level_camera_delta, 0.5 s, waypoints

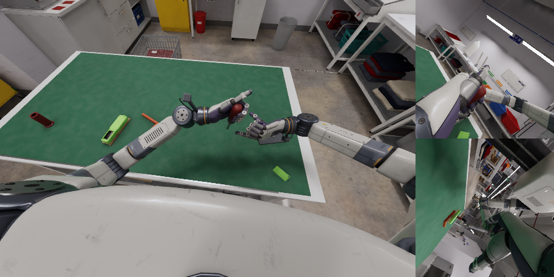R 155 464 341, -80 7 59, -59 2 -81, 72, tips 15 -12 123, 15 106 124, 6 43 74, -10 40 66, -21 39 60. L 136 348 273, 81 -2 -59, -58 16 -80, 0, tips 64 -97 78, 21 -36 83, 4 -32 75, -11 -30 70, -29 -45 77. Base. Head 9 60. Camera 658, 0 87 50, 100 0 0

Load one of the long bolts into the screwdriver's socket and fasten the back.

R502501505495501498501t500500500i500499500m500501501r500500500l500500500 L500500500500500500500t500501501i501499491m501497493r500498496l500500498 B500500500 E499500
